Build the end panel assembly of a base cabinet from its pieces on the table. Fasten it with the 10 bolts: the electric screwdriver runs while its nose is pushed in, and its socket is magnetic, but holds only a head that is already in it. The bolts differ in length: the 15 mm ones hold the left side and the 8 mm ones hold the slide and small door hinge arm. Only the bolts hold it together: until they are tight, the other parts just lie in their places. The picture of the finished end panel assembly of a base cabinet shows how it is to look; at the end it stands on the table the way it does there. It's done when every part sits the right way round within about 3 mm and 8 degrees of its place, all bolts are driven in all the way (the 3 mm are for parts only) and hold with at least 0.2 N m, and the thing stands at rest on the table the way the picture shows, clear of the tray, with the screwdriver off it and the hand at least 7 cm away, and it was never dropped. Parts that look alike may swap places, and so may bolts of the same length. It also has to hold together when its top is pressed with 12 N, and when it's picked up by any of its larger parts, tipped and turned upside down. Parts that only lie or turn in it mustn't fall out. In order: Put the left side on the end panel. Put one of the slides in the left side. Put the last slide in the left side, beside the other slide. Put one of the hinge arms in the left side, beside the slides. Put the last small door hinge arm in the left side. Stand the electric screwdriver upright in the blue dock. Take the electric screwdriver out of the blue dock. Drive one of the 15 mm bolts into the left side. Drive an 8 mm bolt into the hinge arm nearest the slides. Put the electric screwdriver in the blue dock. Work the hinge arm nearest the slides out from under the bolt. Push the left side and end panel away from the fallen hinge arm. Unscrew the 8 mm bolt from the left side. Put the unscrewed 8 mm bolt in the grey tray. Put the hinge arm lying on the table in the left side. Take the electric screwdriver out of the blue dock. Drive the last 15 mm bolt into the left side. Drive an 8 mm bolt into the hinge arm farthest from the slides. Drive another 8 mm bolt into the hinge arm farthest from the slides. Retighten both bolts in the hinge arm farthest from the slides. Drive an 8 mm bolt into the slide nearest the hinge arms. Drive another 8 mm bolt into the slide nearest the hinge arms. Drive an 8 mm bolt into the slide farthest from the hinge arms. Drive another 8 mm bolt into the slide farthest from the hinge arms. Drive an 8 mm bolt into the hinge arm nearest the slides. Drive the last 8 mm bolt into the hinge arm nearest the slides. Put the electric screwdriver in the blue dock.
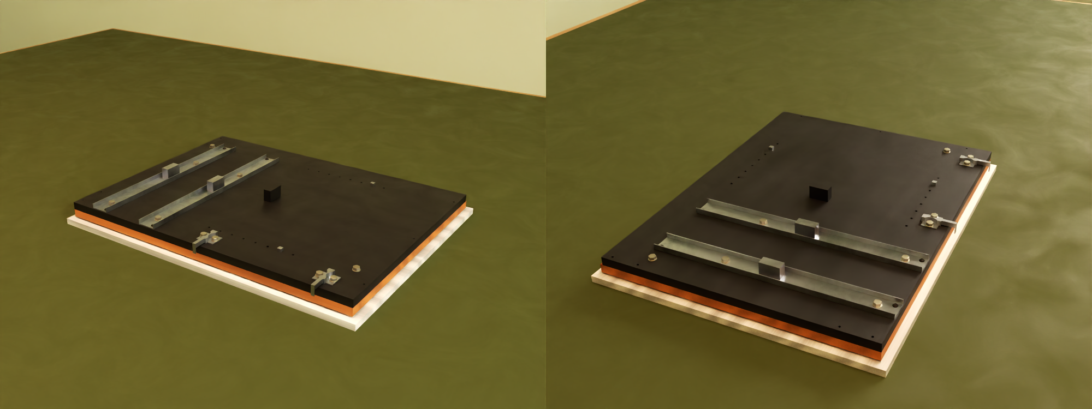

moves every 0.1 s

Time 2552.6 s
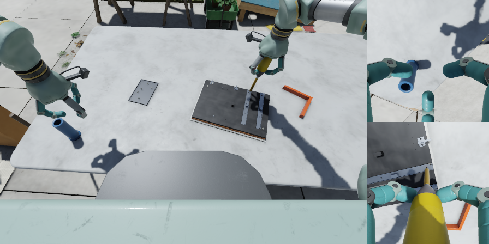C559 R579610379502600500589499546028t500476631i519509632m482510632e603535314 L414603325500600500587500450044t500530633i526485633m474485633e364554277 E500559

R500488499t500521485
hold
hold
hold
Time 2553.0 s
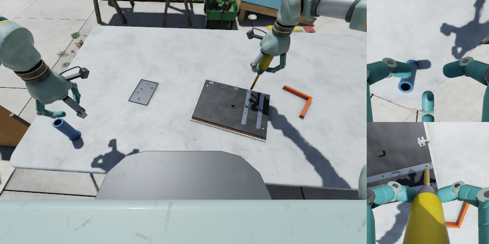C559 R579608379501600500589499546028t500476631i519509632m482509632e603533314 L414603325500600500587500450044t500530633i526485633m474485633e364554277 E500559

R500497499
hold
hold
hold
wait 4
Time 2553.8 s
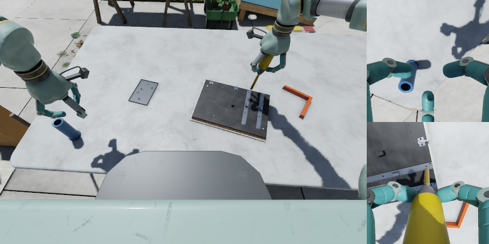C559 R579608379501600500589499546028t500476631i519509632m482509632e603533314 L414603325500600500587500450044t500530633i526485633m474485633e364554277 E500559

hold
hold
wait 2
Rm522486482
hold
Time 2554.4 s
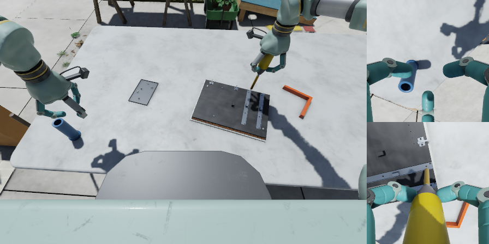C559 R579608379501600500589499546028t500476631i519509632m482509632e603533314 L414603325500600500587500450044t500530633i526485633m474485633e364554277 E500559

hold
hold
hold
hold
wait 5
